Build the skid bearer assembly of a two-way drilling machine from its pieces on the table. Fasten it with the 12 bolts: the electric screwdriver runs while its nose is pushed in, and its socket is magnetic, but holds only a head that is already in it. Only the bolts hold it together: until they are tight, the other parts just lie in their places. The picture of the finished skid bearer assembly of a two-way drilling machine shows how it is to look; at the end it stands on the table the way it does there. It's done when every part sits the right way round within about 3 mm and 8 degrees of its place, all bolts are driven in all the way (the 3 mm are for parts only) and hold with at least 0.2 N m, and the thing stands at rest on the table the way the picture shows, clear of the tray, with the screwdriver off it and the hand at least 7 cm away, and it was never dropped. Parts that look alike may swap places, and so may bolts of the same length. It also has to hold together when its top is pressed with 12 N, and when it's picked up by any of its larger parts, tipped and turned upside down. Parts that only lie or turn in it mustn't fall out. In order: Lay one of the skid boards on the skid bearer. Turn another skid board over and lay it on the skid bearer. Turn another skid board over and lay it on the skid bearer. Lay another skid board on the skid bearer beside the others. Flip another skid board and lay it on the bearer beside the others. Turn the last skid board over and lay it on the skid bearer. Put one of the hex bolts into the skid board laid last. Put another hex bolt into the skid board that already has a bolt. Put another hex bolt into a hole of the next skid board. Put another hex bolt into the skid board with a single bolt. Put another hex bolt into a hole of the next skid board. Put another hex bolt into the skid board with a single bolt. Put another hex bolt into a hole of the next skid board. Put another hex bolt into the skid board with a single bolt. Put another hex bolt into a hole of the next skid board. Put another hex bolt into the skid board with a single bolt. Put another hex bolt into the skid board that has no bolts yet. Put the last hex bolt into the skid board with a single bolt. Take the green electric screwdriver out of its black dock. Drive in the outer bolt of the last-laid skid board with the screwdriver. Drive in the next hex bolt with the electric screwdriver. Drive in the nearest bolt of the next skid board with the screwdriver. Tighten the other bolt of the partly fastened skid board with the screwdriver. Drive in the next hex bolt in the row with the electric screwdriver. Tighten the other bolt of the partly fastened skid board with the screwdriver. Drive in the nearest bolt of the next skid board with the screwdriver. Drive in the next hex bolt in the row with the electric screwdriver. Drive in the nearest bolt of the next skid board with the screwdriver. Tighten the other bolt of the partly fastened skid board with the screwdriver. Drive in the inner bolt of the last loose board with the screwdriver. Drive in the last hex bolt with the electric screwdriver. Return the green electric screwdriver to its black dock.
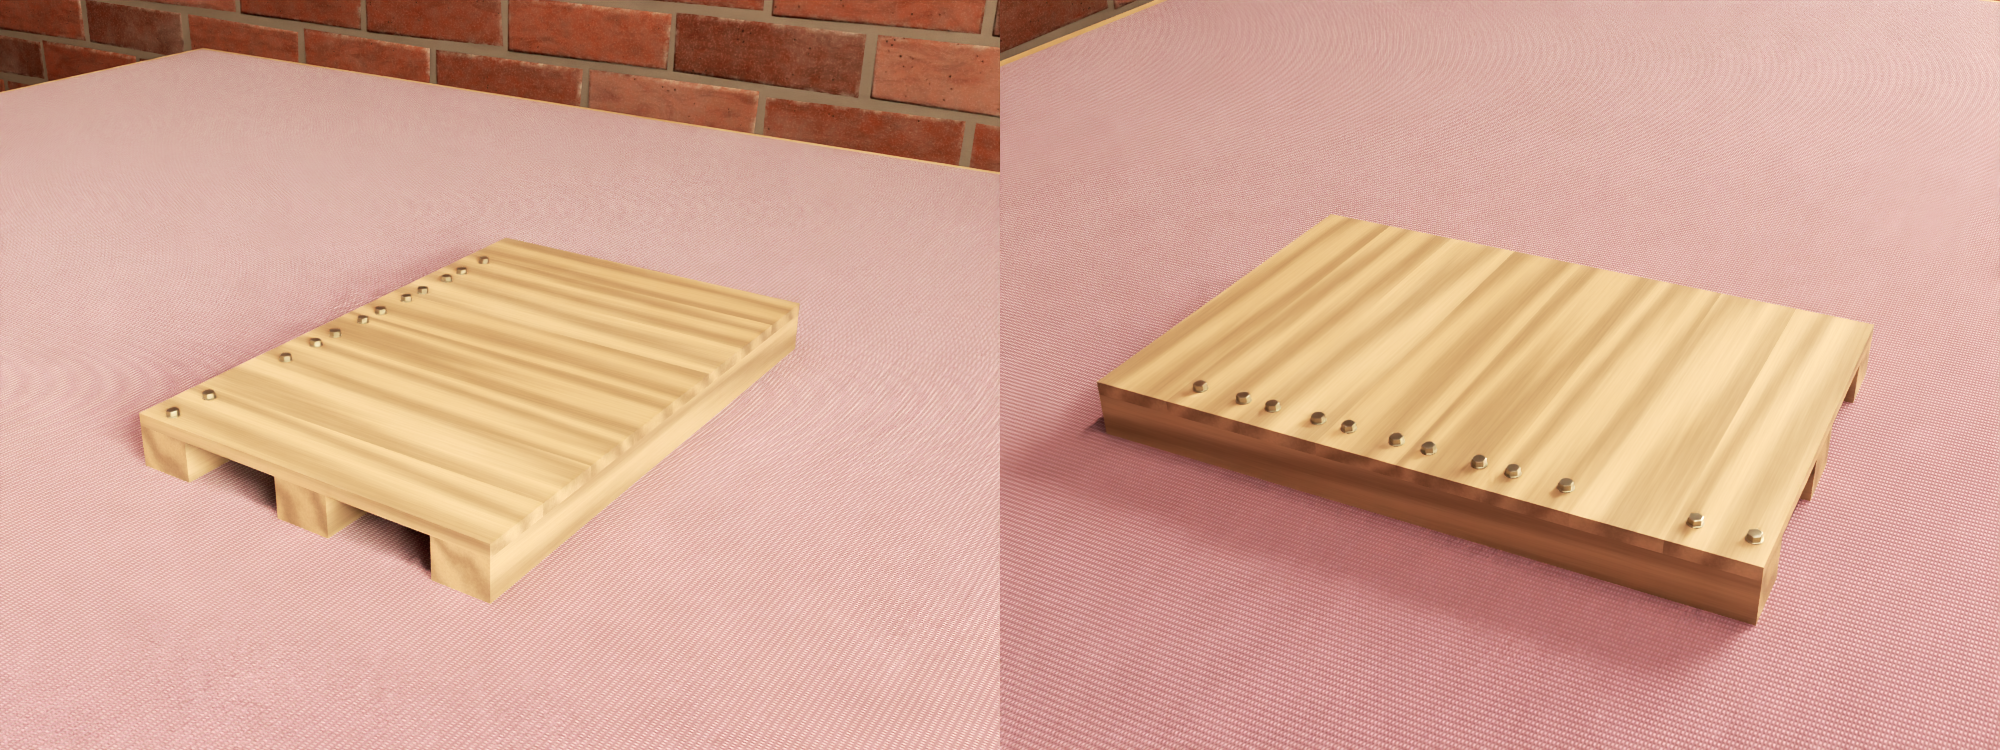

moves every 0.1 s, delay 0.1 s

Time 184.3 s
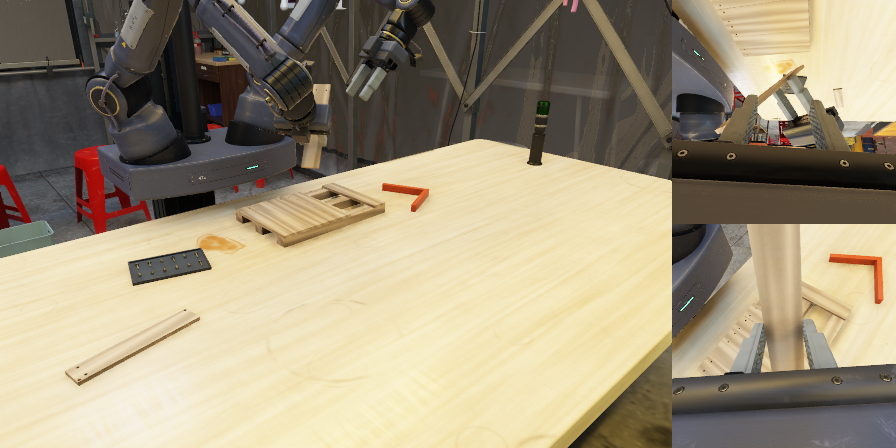C523 R484569526512566574599501484038e421483511 L508547537448582476542500409053e501476615

R515530519474474499500 L536503536508519476500
R514534516474474497500e527514543 L534501535505525481500
R514537514475475494500 L533501535503530485500
R514538514475475492500 L532499535502533489500
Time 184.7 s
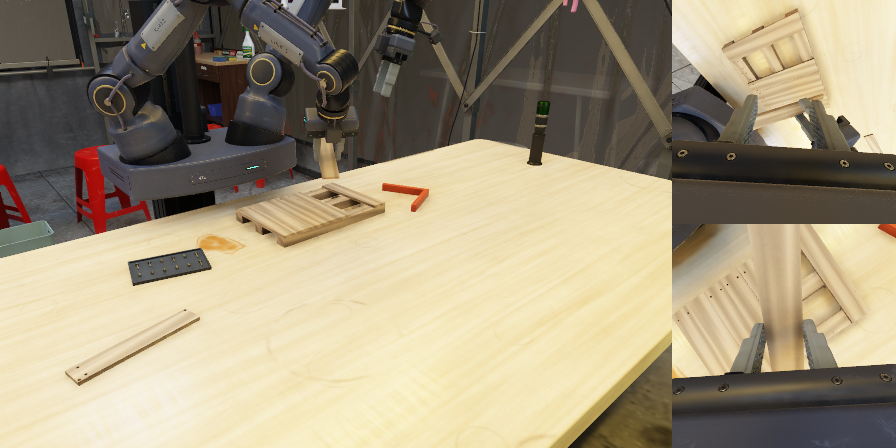C523 R491583533490589544598501522038e434488528 L524548552473596496514500401053e497473617

R515538514476475490500 L533499535500535490500
R515536513478476489500e511512543 L532500534499535491500
R513532510484481489500 L531500533498534491500
R509528507488485491500 L531500532497534492500
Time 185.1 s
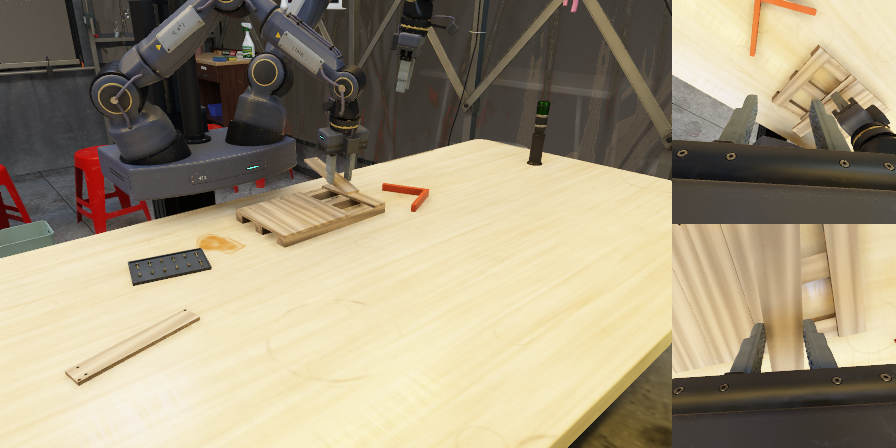C523 R498598539493599510584501554038e440493546 L538548566487599505465500406053e495472620

R505523504493491494500 L530500529496533493500
R501516503497496497500 L526501524496529494500
R499511501499499499500 L519501518497522495500
R499507500 L511500512498514497500
